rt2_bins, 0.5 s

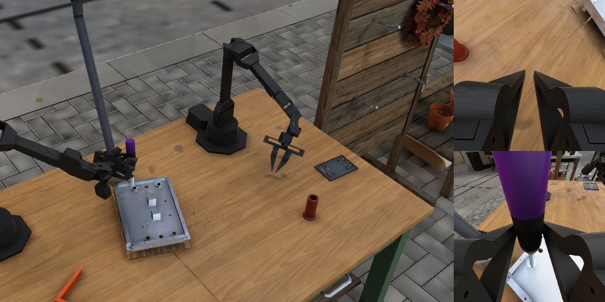R 159 -14 950, -28 89 -35, 95 31 1, 31. L 418 416 875, 24 -61 -75, -80 -57 20, 12. Camera 1455 -764 2194, -58 52 -63, 63 77 7

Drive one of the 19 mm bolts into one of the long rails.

0 128 128 128 128 129 128 174 140 189 114 160 157 182 210
